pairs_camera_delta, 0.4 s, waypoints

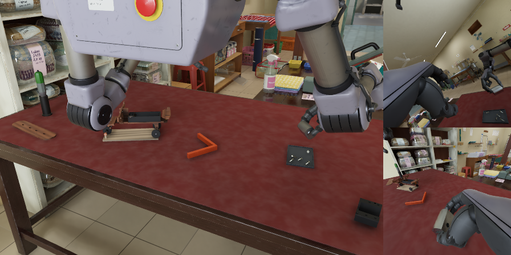R 384 -2 1057, -62 74 26, -14 -43 89, 51, tips 14 14 124, 23 79 126, 5 80 125, -12 43 56, -28 40 51. L 67 -222 1082, 71 60 37, -68 71 15, 52, tips 15 -15 125, 24 -82 126, 5 -82 125, -11 -40 66, -27 -38 59. Base. Camera 1391, -1 -90 -43

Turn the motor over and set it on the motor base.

R: position x=-94 y=-77 z=+12 rotation rx=-4.0 ry=-10.1 rz=+26.1 grip=-15 thumb thumb_x=+4 thumb_y=+36 thumb_z=-10 index index_x=-1 index_y=-18 index_z=-3 middle middle_x=+0 middle_y=-22 middle_z=-7 ring ring_x=+0 ring_y=+0 ring_z=+0 little little_x=+0 little_y=+0 little_z=+0 | L: position x=+19 y=-9 z=-11 rotation rx=+2.0 ry=+6.4 rz=-1.9 grip=+8 thumb thumb_x=+0 thumb_y=+6 thumb_z=+0 index index_x=+0 index_y=-2 index_z=+0 middle middle_x=+0 middle_y=-2 middle_z=+0 ring ring_x=+0 ring_y=+0 ring_z=+1 little little_x=+0 little_y=+0 little_z=+1
